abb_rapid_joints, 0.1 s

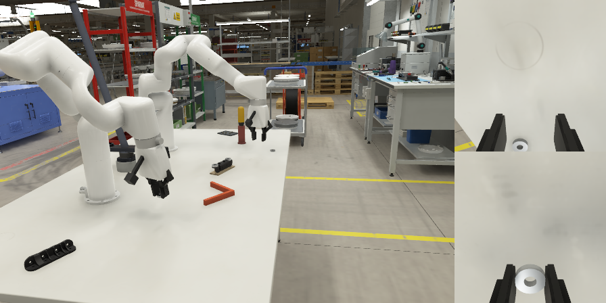R joints 28 -32 -62 155 -26 46 -78, 347 -469 107, 6 15 -99, -92 39 0, 26. L joints 57 28 -51 114 28 51 -122, 572 245 104, 0 0 -100, -93 38 0, 44. Camera 764 -1432 507, -20 94 -27, 98 19 -4
T_ROB_R: MoveAbsJ [27.9,-32.1,-62.2,155.0,-26.3,45.8,-78.0], vmax, fine, tool0;
T_ROB_R: g_MoveTo 26.0;
T_ROB_L: MoveAbsJ [56.5,27.9,-51.5,113.9,27.9,51.4,-122.0], vmax, fine, tool0;
T_ROB_L: g_MoveTo 43.9;

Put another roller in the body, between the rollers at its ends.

T_ROB_R: MoveAbsJ [31.1,-33.5,-58.7,158.1,-24.3,43.6,-71.9], vmax, fine, tool0;
T_ROB_R: g_MoveTo 15.1;
T_ROB_L: MoveAbsJ [49.3,31.9,-50.5,109.0,30.4,53.5,-127.9], vmax, fine, tool0;
